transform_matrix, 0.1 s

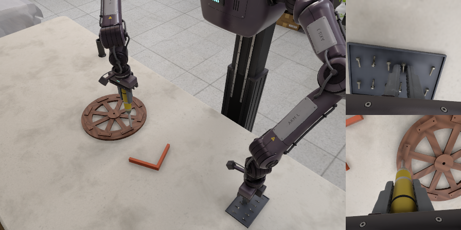R 466 -203 958, -1 0 -100, 17 -99 0, 30. L 387 373 775, 0 0 -100, -100 -10 0, 10. Base. Camera 950 569 1739, -50 -51 -70, -71 70 -1
right matrix: 0.985 0.171 -0.014 0.466 0.171 -0.985 -0.004 -0.203 -0.015 0.001 -1.000 0.958; gripper: 0.030
left matrix: 0.099 -0.995 -0.002 0.387 -0.995 -0.099 0.001 0.373 -0.001 0.002 -1.000 0.775; gripper: 0.010
base: 0.000 0.000 0.000

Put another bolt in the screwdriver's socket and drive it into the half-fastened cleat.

right matrix: 0.985 0.172 -0.013 0.466 0.172 -0.985 -0.004 -0.203 -0.013 0.001 -1.000 0.953; gripper: 0.000
left matrix: 0.098 -0.995 -0.003 0.387 -0.995 -0.098 0.000 0.372 -0.001 0.003 -1.000 0.773; gripper: 0.000
